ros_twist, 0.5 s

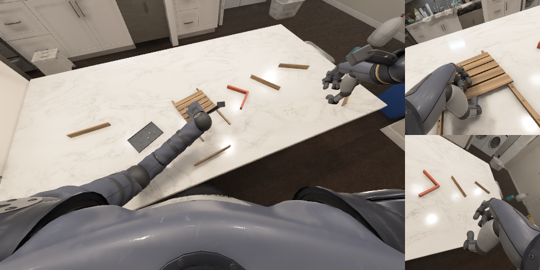R 419 -401 275, 0 0 -100, 98 -21 0, 17, tips 17 25 107, 17 69 108, 7 44 74, -10 40 66, -22 39 59. L 556 -6 10, 35 -22 -91, -82 -55 -18, 17, tips 17 -24 106, 17 -69 108, 7 -43 74, -10 -40 66, -21 -39 60. Base. Camera 114 -2 596, 47 -1 -89, -2 -100 0

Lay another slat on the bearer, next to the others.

right_twist: {linear: {x: 0.000, y: 0.000, z: 0.000}, angular: {x: 0.00, y: 0.00, z: 0.00}}
right_gripper: {position: 0.017}
right_thumb: {thumb_x: 0.000, thumb_y: 0.000, thumb_z: 0.000}
right_index: {index_x: 0.000, index_y: 0.000, index_z: 0.000}
right_middle: {middle_x: 0.000, middle_y: 0.000, middle_z: 0.000}
right_ring: {ring_x: 0.000, ring_y: 0.000, ring_z: 0.000}
right_little: {little_x: 0.000, little_y: 0.000, little_z: 0.000}
left_twist: {linear: {x: -0.002, y: 0.000, z: 0.008}, angular: {x: 0.00, y: 0.00, z: 0.00}}
left_gripper: {position: 0.017}
left_thumb: {thumb_x: 0.000, thumb_y: 0.000, thumb_z: 0.000}
left_index: {index_x: 0.000, index_y: 0.000, index_z: 0.000}
left_middle: {middle_x: 0.000, middle_y: 0.000, middle_z: 0.000}
left_ring: {ring_x: 0.000, ring_y: 0.000, ring_z: 0.000}
left_little: {little_x: 0.000, little_y: 0.000, little_z: 0.000}
cmd_vel: {linear: {x: 0.000, y: 0.000}, angular: {z: 0.000}}
